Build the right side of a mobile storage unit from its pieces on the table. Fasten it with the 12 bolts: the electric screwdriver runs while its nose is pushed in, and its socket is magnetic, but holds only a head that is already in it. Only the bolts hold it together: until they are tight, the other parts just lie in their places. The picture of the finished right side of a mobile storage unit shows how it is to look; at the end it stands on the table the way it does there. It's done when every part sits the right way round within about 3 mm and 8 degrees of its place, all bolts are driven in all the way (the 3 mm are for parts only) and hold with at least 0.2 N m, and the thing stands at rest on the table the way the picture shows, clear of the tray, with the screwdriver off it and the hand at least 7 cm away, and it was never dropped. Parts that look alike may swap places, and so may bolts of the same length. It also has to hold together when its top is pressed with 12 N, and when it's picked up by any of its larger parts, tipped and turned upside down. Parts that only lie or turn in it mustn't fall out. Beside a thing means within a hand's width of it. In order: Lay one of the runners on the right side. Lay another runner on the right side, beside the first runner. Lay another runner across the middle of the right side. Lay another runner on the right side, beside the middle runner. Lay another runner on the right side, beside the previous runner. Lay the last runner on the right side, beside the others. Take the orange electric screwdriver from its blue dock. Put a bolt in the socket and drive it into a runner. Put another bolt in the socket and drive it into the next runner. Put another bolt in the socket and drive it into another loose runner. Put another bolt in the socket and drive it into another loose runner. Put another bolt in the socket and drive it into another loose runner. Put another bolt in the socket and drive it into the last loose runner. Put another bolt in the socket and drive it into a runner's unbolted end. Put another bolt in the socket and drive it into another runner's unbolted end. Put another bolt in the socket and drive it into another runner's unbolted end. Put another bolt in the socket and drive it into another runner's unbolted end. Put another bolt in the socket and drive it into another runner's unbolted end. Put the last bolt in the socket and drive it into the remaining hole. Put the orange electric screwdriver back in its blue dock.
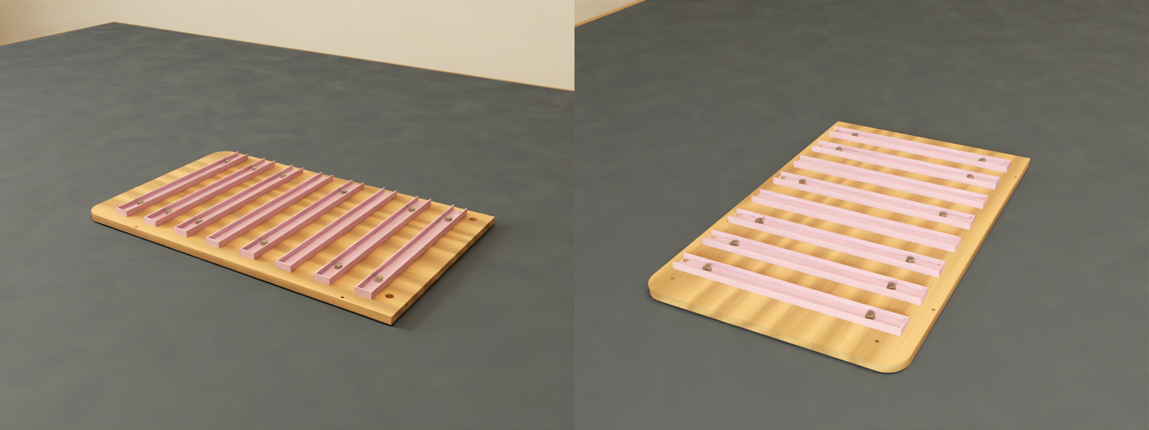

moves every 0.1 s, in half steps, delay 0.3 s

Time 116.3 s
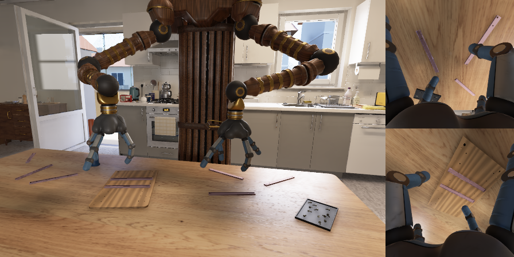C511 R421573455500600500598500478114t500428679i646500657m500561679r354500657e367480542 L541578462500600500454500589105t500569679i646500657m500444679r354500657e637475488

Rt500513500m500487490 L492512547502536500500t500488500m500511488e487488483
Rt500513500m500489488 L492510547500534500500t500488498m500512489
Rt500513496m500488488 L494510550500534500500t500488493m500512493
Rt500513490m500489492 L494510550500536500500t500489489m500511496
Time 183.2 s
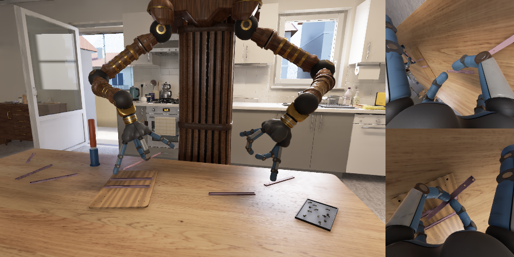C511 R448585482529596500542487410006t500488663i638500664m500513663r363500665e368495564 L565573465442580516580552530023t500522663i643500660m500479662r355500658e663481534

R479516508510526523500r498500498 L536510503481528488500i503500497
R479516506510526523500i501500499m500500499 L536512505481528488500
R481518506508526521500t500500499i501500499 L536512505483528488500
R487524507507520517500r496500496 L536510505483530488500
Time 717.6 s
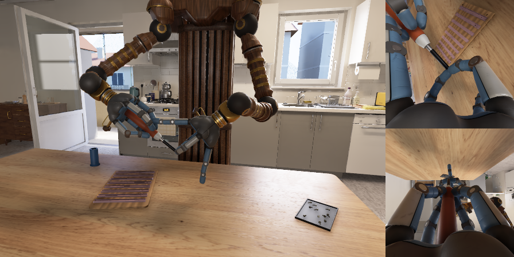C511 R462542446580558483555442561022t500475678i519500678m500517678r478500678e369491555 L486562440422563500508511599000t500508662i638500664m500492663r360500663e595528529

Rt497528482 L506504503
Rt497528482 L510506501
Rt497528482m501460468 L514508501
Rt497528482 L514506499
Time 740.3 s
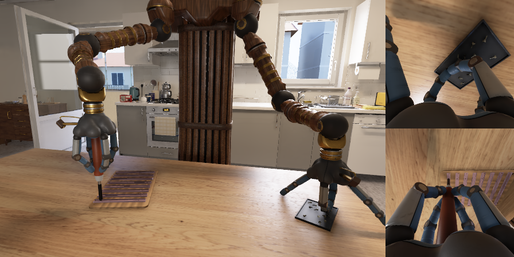C511 R423568422501600501568499573022t500475678i519500678m500517678r478499678e381459510 L613602414505600495430500429000t500508662i645500658m500492662r353500657e612520522

R501496506t496529482 Li492500506r507500506
R499496506t496529482 L500500502i493500505
Rt496529482 Li493500505r508500506
R496496502t496529482 Li494500504m500503498
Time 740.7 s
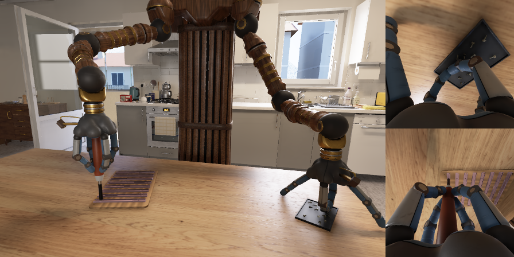C511 R423568423501600501568499573022t500475678i519499678m500517678r478499678e381458510 L613602414504600495430500429000t500507662i635500666m500492662r354500658e612520522

R496496500t496529482 Li495500503
R498498498t496529482 L500498500
R502498498t496529481r538494473
R504496500t496530481 Lr508500506
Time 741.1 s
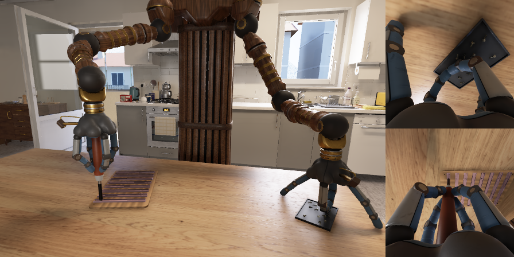C511 R422568423501600500568499573022t500475678i519500678m500517678r478499678e380458510 L613602414504600495430500429000t500507662i628500671m500492662r355501658e612520522

R506496503t496529481r539494472
R506496505t496529482
R501496506t496529482
R498498504t496529481
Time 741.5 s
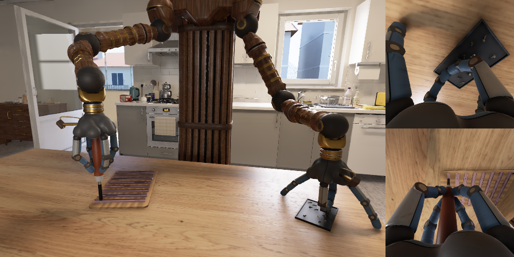C511 R423568422501600501568499573022t500475678i519499678m500517678r478499678e381458510 L612602414504600495430500429000t500507662i626500672m500492662r356500659e612520522

Rt496529482
R498498502t496529482r538495473
R498498502t496529482
Rt496529482
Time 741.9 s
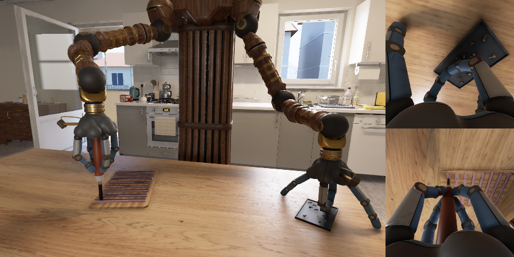C511 R423569423501600501568499573022t500475678i519499678m500517678r478499678e381458510 L612602414504600496430500429000t500507662i626500672m500492662r357500659e612520522

Rt496529481r539495472
Rt496529481
Rt496529481
Rt496529482
Rt496529482
Rt496529482
Rt496529481
Rt496529481
Rt496529482
Rt496529482
Rt496529482
Rt496529481
Rt496529482
Rt496529482
Rt496529482
Rt496529482
Rt496529482
Rt496529482
Rt496529482
Rt496529482r539494473
Rt496529482
Rt496529482
Rt496529482
Rt496529482
R500500502t496529482 L502498502
R500504502t496529482 L502496502
R500508502t496529481r538494473 L500488500
R502512504t496529482 L500480500r506499505
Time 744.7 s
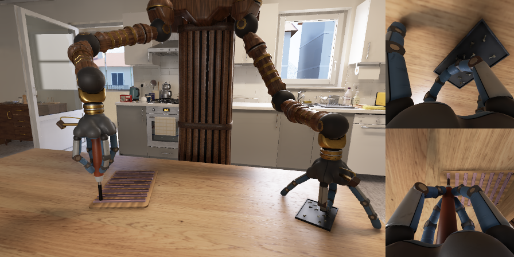C511 R423569423501600501568499573022t500475678i519500678m500517678r478499678e381459510 L613602414504600495430500429000t500507662i626500672m500492662r357501659e612520522

R502512504t496529481 L496470502498502500500r505499504
R500510504t496529482 L490458503500506500500r505500504
R500510504t496529482 L475460506500514504500r506500504
R500514504t496529482 L461472509501526508500r506500504e506498501
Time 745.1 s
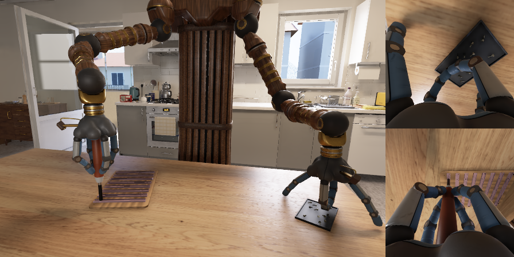C511 R423570423501600501568499573022t500475678i519500678m500517678r478499678e381460510 L613598414504600494429499429000t500507662i626500672m500492662r363500665e612521523

R500516504t496529482 L455482512501532510500r506500504
R500518504t496529482m500464473r537494474 L453486512501534510500
R500520504t500528482i459500469m500460469r539501471 L451488512501534510500r504500503
R500522504 L449488514501534510500e507494495
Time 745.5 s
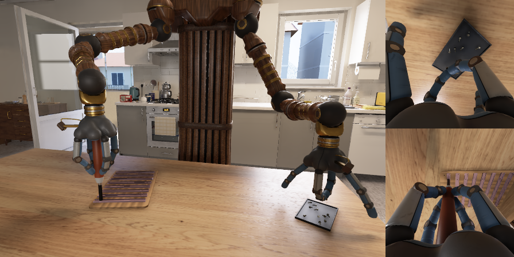C511 R423570423501600500568499573022t500475678i519500678m500517678r478499678e382460510 L605591416498600494418495443000t500507662i626500672m500492662r370500669e612521524

R499524506 L449488514501534512500
R501526506i459500469 L451486512501534512500
R499528506 L449486510501534512500m501502499
R499530506 L449486508499534512500
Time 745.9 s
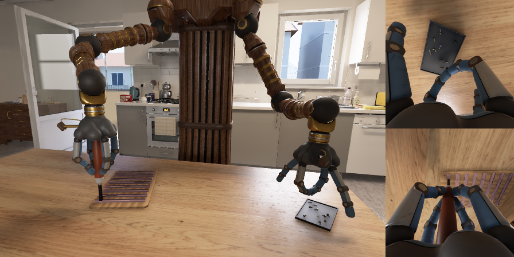C511 R423570422501600500568499573022t500476677i519500678m500517678r478500678e382460510 L595589418491599495408490463000t500507662i626500672m500492662r373500672e612521525

R499532506m500460469 L449486508497534512500
R499534506 L449486510497532514500
R499536506 L447486509497532514500e505498492
R499538506 L447486509495534512500
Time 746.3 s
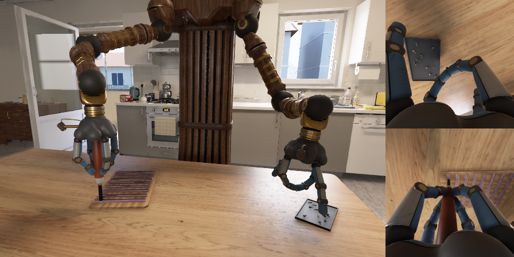C511 R423571422501600500568500573022t500476677i519500678m500517678r478501678e382460510 L584586420481598498402481489000t500507662i626500672m501492662r374500672e612521524

R501540506 L449486510495534514500m500503498
R501542508 L449486510495532514500
R499544508e510520499 L449486510493532513500
L449488512493532513500e500498498
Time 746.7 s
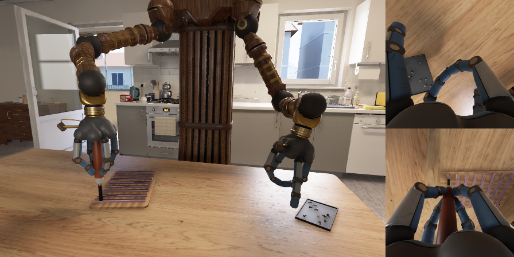C511 R423571422501600500568499573022t500476677i519500678m500517678r479501678e383461509 L571583423471596501406471519000t500507662i626500672m501492662r374500672e612521523

R499546508 L449488512491530513500
L449488508491530515500
L449490508491532515500
R499546508 L449490508489532513500e501498494
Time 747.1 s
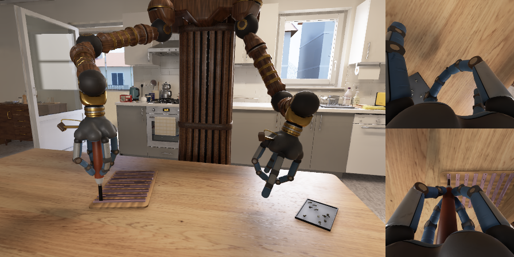C511 R423571422500600500568500573022t500476677i519500678m500517678r479501677e383460509 L561580425463593503415465540000t500507662i626500672m501492662r374500672e611521523

L449490510489530515500
L451488510489530515500
R499546508 L449488512487530515500
L449486514487528515500
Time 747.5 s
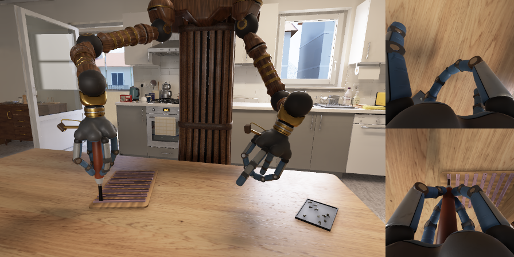C511 R423571422500600500568499573022t500476677i519500678m500517678r479501677e383460509 L550578427455589506432461563000t500507662i626500672m501492662r374500672e610521522

R499546510 L449488512487528515500
L449488510484528517500e497498494
L447488509484528517500
L449488508485526515500
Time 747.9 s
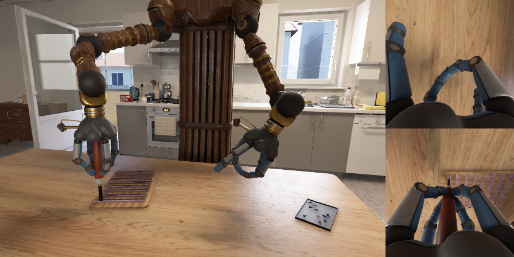C511 R423571422500600501568499573022t500476677i519500678m500517678r479501677e383460509 L538575429446584508453462580000t500507662i626500672m501492662r374500672e608522522

R499546510 L449488508483526515500
L451488510482526517500
L449490510482526517500
L449490510480526516500
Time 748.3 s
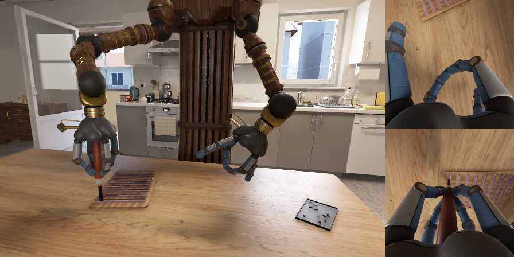C511 R423571422501600500568499573022t500476677i520499678m501517678r479502677e383460509 L527572431439578510476469592000t500507662i626500672m501492662r374500672e607522521

L451488510480524516500e494500495
L451488510480524518500
L453490508482524517500
L453490508483522515500
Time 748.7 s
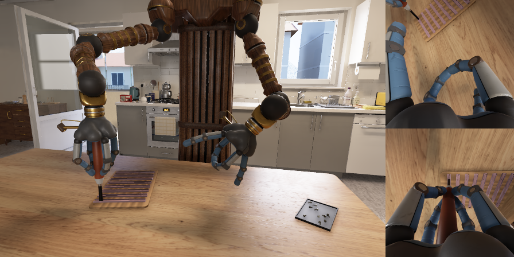C511 R423571422501600500568499573022t500476677i520499678m501517678r479502677e383460509 L514569434431571513501484599000t500507662i626500672m501492662r374500672e604522520

L463490507487516513500
L476494504491510507500
L488498501496506504500
hold
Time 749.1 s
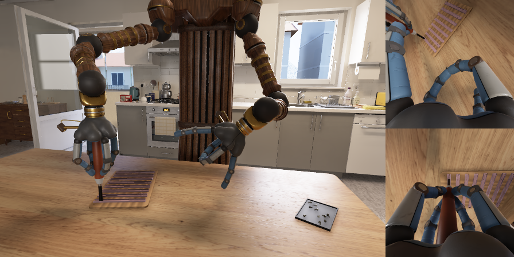C511 R423571422501600500568499573022t500476677i520499678m501517678r479502677e383460509 L505567436426565516519498598000t500507662i626500672m501492662r374500672e602522518

L498500500
L498500500
hold
hold
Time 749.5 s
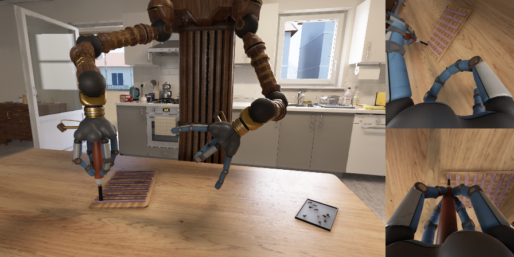C511 R423571422501600500568499573022t500476677i520499678m501517678r479502677e383460509 L503566436425564517522500598000t500507662i626500672m501492662r374500672e602522518

hold
hold
hold
R499546508500494498500
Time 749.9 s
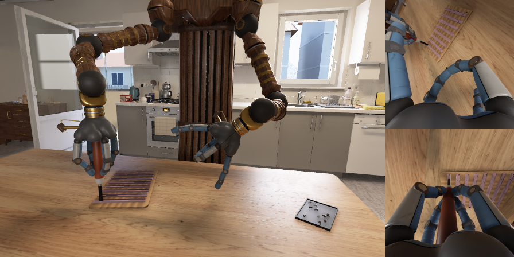C511 R423571422501600500568499573022t500476677i520499678m501517678r479502677e383460509 L503566436425564516521500598000t500507662i626500672m501492662r374500672e602522518

R499528508500490498500
R503458508500492500500
R505398507e470442503
R503408506 Lm499502499
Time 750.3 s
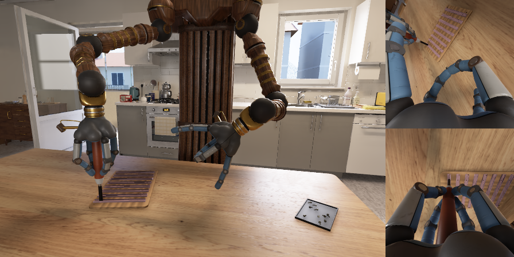C511 R423571422501600500566499576022t500476677i520499678m501517678r479501677e382460509 L503566436425564516521500598000t500507662i626500672m501492662r374500672e602522518

hold
R503492506502500498500
hold
Lm500503498
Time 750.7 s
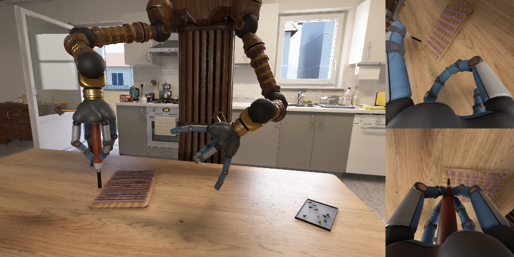C511 R423557423501600500564499576022t500475677i520499678m501517678r479501678e377451511 L503566436425564516521500598000t500507662i626500672m500492662r374500672e602523519

hold
hold
hold
hold
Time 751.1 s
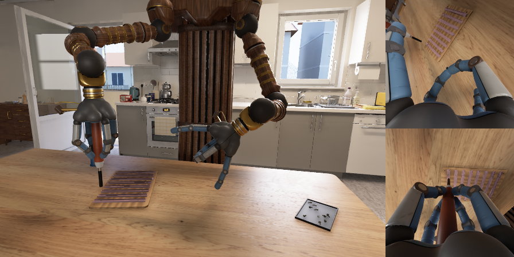C511 R423557423501600501564498576022t500475677i520499678m501517678r479501678e377452511 L503566436425564517521500598000t500507662i626500672m500492662r374500672e602523519

hold
hold
hold
hold
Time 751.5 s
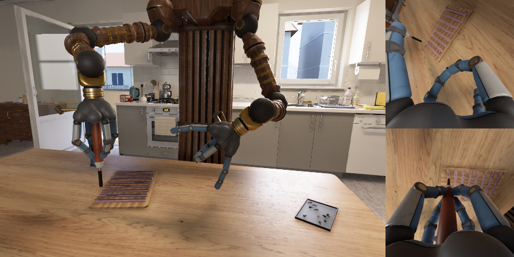C511 R423557423501600501564499576022t500475677i520499678m501517678r479501678e377452511 L503566436425564517521500598000t500507662i626500672m500492662r374500672e602523519

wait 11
R502496504
R505494507498502496500
R511492509499504490500
R523490516498506482500
R532484523496508476500
R540480528497510470500e474526540
